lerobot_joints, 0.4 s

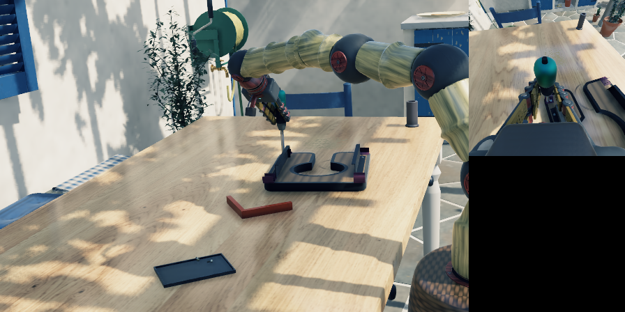R joints 32 33 42 26 -49 64 82, 652 -617 151, -10 -74 -66, -99 13 0, 30. Torso joints 3. Base. Camera 21 1320 591, 36 -89 -26, -93 -36 -8
{"j1.pos": 32.4, "j2.pos": 32.9, "j3.pos": 42.0, "j4.pos": 26.2, "j5.pos": -49.5, "j6.pos": 63.8, "j7.pos": 82.3, "grip.pos": 23, "t1.pos": 3.0, "forward.pos": 0.0, "left.pos": 0.0, "turn_left.pos": 0.0}

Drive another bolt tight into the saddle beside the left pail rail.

{"j1.pos": 32.4, "j2.pos": 33.0, "j3.pos": 42.0, "j4.pos": 26.2, "j5.pos": -49.6, "j6.pos": 63.9, "j7.pos": 82.4, "grip.pos": 0, "t1.pos": 3.0, "forward.pos": 0.0, "left.pos": 0.1, "turn_left.pos": 0.0}
